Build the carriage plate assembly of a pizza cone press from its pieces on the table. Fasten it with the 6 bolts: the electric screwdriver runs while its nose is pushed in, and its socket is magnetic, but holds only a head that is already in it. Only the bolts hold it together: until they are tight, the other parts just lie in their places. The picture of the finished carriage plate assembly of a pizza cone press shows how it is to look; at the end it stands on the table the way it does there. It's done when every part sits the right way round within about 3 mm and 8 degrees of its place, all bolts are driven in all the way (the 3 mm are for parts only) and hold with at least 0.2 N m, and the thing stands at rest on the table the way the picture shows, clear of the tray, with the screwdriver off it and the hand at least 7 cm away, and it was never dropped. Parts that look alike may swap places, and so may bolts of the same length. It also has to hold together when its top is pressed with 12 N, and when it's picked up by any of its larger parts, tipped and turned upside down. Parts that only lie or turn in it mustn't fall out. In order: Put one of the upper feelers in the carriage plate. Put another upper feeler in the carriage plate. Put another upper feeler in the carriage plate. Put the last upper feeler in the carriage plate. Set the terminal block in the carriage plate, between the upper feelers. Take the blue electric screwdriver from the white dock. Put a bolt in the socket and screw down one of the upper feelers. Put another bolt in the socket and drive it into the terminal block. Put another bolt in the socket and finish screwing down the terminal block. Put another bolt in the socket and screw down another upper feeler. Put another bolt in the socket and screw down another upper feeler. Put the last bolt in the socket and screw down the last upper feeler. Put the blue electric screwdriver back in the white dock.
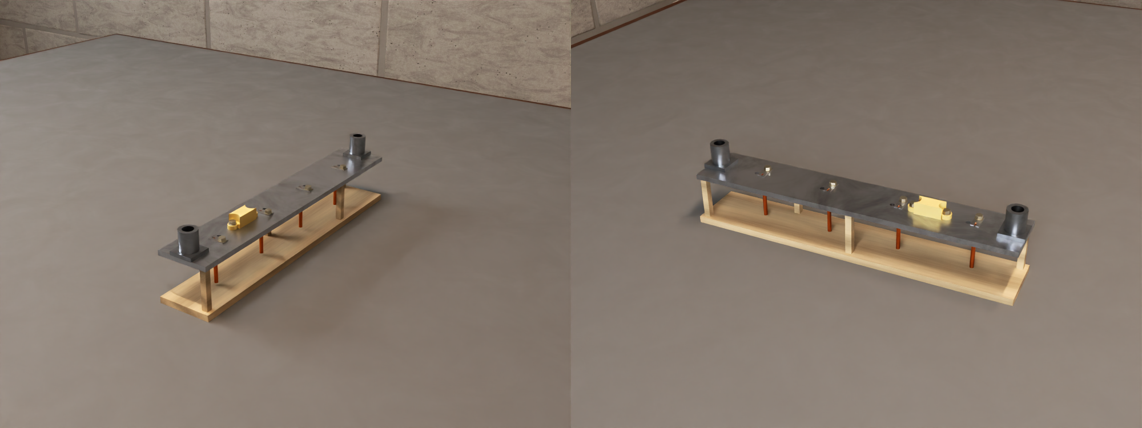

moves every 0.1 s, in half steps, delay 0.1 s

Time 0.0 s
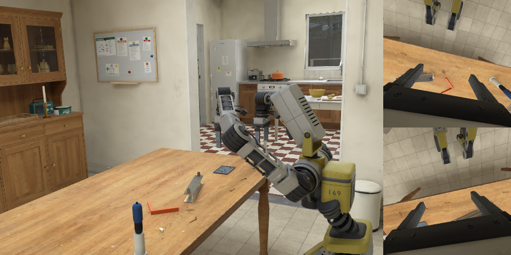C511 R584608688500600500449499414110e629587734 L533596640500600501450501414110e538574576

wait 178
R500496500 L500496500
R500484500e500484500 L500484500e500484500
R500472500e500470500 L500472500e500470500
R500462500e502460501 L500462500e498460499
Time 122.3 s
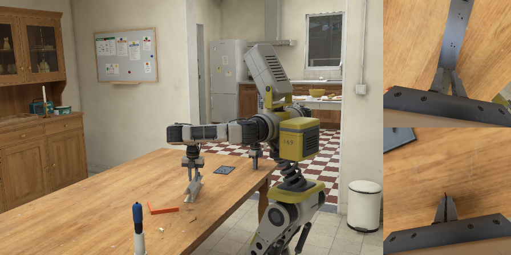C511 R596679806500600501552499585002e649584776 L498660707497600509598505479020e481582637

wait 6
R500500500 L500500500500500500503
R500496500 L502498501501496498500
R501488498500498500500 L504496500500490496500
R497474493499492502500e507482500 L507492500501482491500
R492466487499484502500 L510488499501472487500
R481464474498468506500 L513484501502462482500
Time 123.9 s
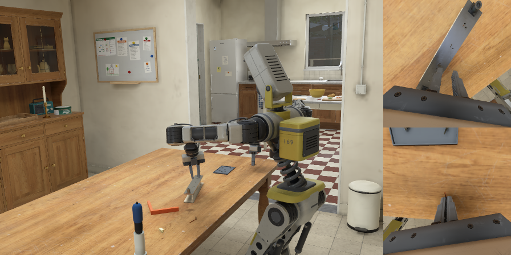C511 R590669797493600499516502599002e653579776 L502655708511599511598488515023e481582634

R449484429506412520500 L515480503497458479500
R450484427509412520500 L516482501494458477500
R450480427510412521500 L516480501492458476500
R450480427514412523500 L516478501491458477500
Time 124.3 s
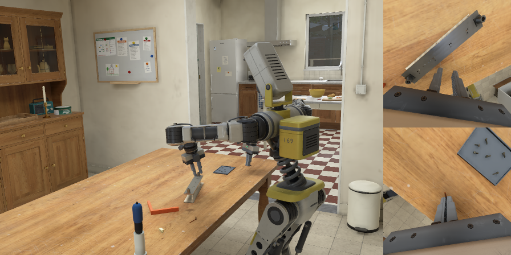C511 R579665781480598495452495588002e653578776 L506651708523596514584474547023e481582631

R450480427516414523500 L515478503490458479500
R452480426520416525500e482494502 L515478503488460478500
R454480427521416526500 L515478503487460475500
R454480427524416525500 L518480502486460477500
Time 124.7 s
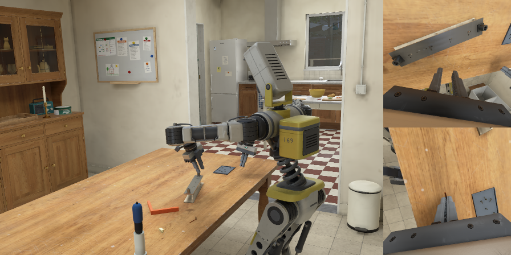C511 R568661765469595491412475539002e651578776 L509646709534593515560466572023e481581630

R451480428527418525500 L519482500485460479500
R449476429529420528500e462492504 L516476501484462477500
R449476429531420530500 L515476503483462475500e499504494
R450478427535420530500e451492502 L515478503483462475500
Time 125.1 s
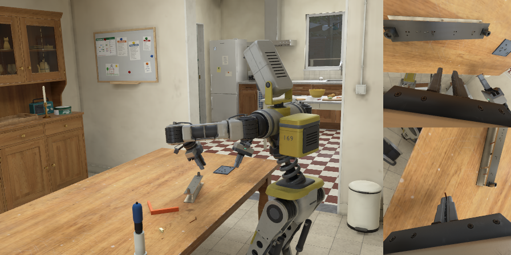C511 R558656750458590487414455475002e644577777 L513641709545588517530467590023e481580629

R451478425538422529500 L516480501480464475500e499504494
R450476427540426531500e440490497 L515476503479466477500
R452482426540428531500 L516480501477466476500e499504497
R451474428544428531500 L515476503477466476500
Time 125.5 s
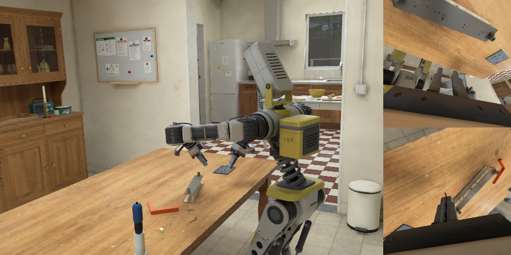C511 R547652734447583483456456422002e632577777 L516637710556581519498479598023e481581628

R452474426546430532500 L518484502479470477500
R455482433543438530500 L523502505483478482500
R458484444538448527500 L528512509487484487500
R470490462527462520500 L530520510493490493500
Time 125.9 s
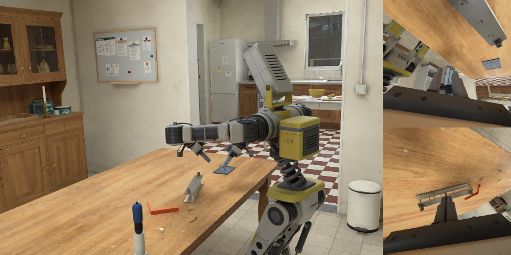C511 R538647720439577480505479402002e618575775 L519633710563575520476494597023e481581628

R482494476517476514500 L528524509498496496500
R493496488508488505500 L522520507
L514514504
R500500500
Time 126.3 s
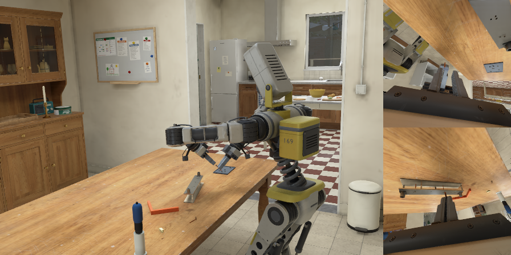C511 R532645712435573478531499405002e611574773 L525638712566572521470500595023e481583630

hold
L500500500
hold
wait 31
L502502501502502501500
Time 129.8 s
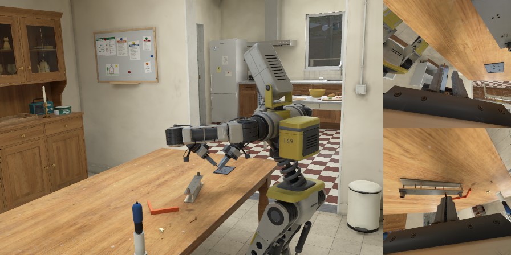C511 R532645712435573478531499405002e611574773 L527639713566573521470500595023e481583631

L504504500503504502500
L510508499505506503500
L512512500506508506500
L511512502504506505500
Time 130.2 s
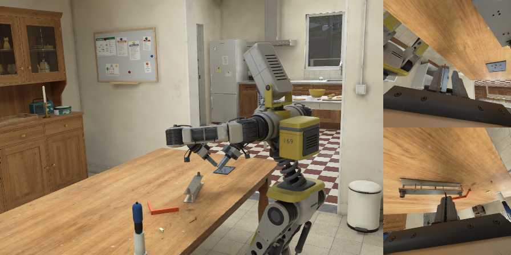C511 R532645712435573478531499405002e611574773 L528640713565573520473497596023e481584631

L506508502
L504504500
hold
hold
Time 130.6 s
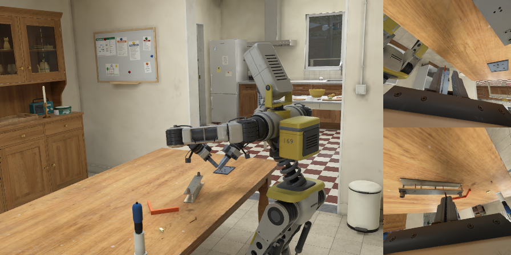C511 R532645712435573478531499405002e611574773 L529642713564574520475495597023e481584632

L500500500502500501477
hold
hold
L499500502
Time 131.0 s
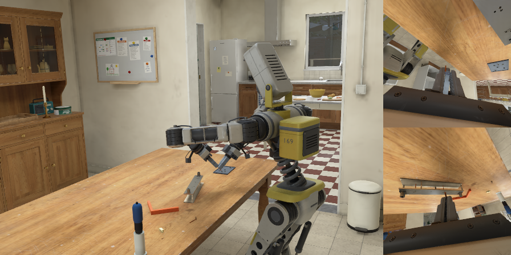C511 R532645713435573478531499405002e611574773 L530642713564574520475495597014e481584632

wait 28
R501500498500500500515
R501500498500500500508
hold
hold
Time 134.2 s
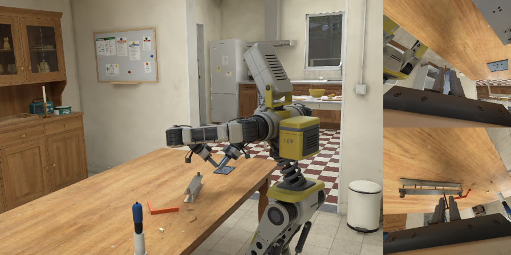C511 R532645712435573478531499405010e611574773 L529642713564574521475494597015e481584632

hold
R502498501
R505496503 L498500499500502500500
R513488506 L495502497503506502500
R520482513497504498500 L490504493508512505500
R528478523488516492500 L479506489516524513500
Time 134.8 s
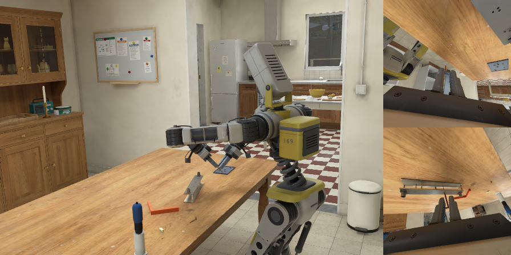C511 R533644713435573478531499405010e613573773 L529642713564574520477493597015e481584632

R535480534477528488500 L468508484523540520500
R536490547465544480500 L456510476530556527500
R537500557458556473500 L449512472534566532500
R536506562455564471500e558490506 L446512470534572532500
